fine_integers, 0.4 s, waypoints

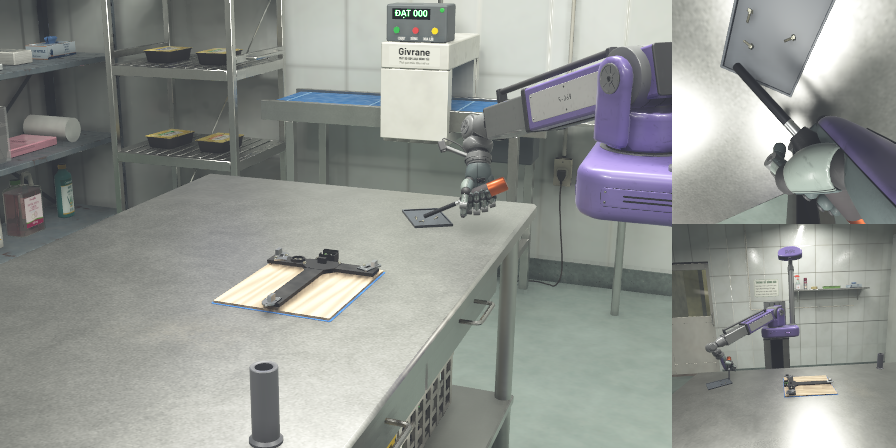R 444 -281 59, -24 93 -28, 1 -28 -96, 0, tips 36 65 102, 19 31 73, 5 29 74, -8 26 70, -20 27 70. Base. Camera -70 1789 652, 37 -89 -28, -92 -38 -1
44391,-28100,5940,-18501,-1734,2197,0,3627,6549,10166,1906,3138,7339,494,2856,7381,-828,2563,6963,-2050,2706,6971,0,0,0

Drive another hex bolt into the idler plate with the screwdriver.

43967,-31731,3997,-18502,-2797,2178,0,3400,6742,10075,1980,2960,6825,594,2856,7281,-903,2869,5269,-1650,2806,5271,-3,1,-1
